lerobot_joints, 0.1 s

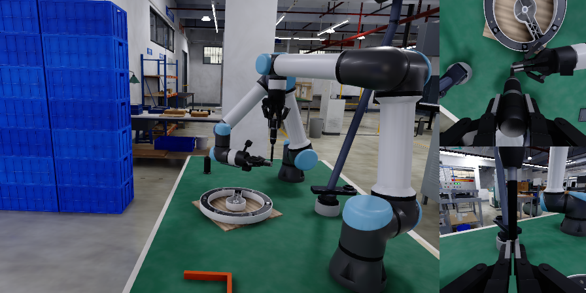R joints 6 21 116 47 54 0, 255 -119 173, -87 50 -1, 50 87 0, 3. L joints 58 7 81 88 90 -72, 236 -109 362, 0 -1 -100, 77 -64 1, 29. Camera 462 1150 542, 1 -97 -23, -100 -2 3
{"right_j1.pos": 6.5, "right_j2.pos": 21.2, "right_j3.pos": 115.7, "right_j4.pos": 47.1, "right_j5.pos": 53.6, "right_j6.pos": 0.3, "right_grip.pos": 3, "left_j1.pos": 57.6, "left_j2.pos": 6.7, "left_j3.pos": 80.7, "left_j4.pos": 87.5, "left_j5.pos": 89.8, "left_j6.pos": -72.1, "left_grip.pos": 34}

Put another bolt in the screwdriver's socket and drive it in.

{"right_j1.pos": 6.5, "right_j2.pos": 21.2, "right_j3.pos": 115.6, "right_j4.pos": 46.7, "right_j5.pos": 53.6, "right_j6.pos": 0.1, "right_grip.pos": 4, "left_j1.pos": 57.6, "left_j2.pos": 6.7, "left_j3.pos": 81.4, "left_j4.pos": 88.2, "left_j5.pos": 89.9, "left_j6.pos": -72.0, "left_grip.pos": 0}
